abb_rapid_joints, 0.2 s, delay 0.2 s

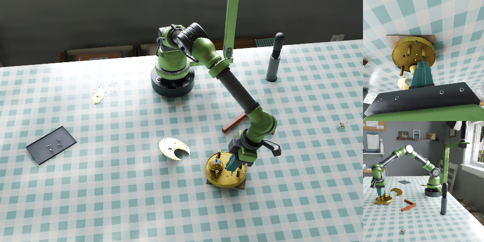R joints -6 48 29 77 -66 90 113, 467 140 832, -2 -34 -94, 100 -8 1, 2. Camera 1229 -98 1974, -64 7 -76, 11 99 0
MoveAbsJ [-6.4,48.2,29.5,77.0,-65.8,89.5,113.3], vmax, fine, tool0;
g_MoveTo 2.0;

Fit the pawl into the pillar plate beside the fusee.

MoveAbsJ [-7.2,48.9,28.8,76.6,-66.4,89.9,113.5], vmax, fine, tool0;
g_MoveTo 0.3;
